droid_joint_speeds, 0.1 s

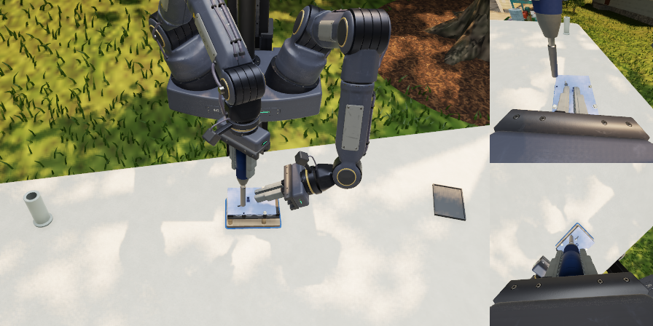R joints -39 52 -19 75 -3 64 65, 514 19 211, -1 0 -100, -60 -80 0, 32. L joints 1 62 -18 94 69 66 25, 477 60 80, -1 -90 -44, -100 1 0, 7. Torso joints 529. Base. Camera 1233 56 920, -72 -3 -69, -5 100 0

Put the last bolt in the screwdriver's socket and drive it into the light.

[0.00, 0.02, 0.00, 0.03, 0.00, -0.05, 0.01, 1.00, 0.00, 0.00, 0.00, 0.00, 0.00, 0.00, 0.00, 0.92, 0.000, 0.000, 0.000, 0.00]
